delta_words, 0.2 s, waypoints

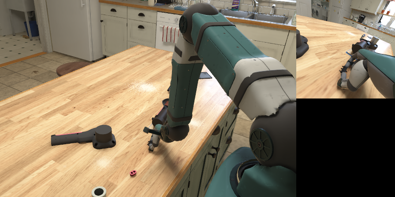R 39 656 823, -38 92 12, 15 -7 99, 11, tips 18 28 106, 18 64 108, 6 44 64. Base. Camera 653, 2 47 88, 100 -4 0

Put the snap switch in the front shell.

R right 1 up 10 away 2 cw 1 close 11t500502500i501494498m500500499 B500500500
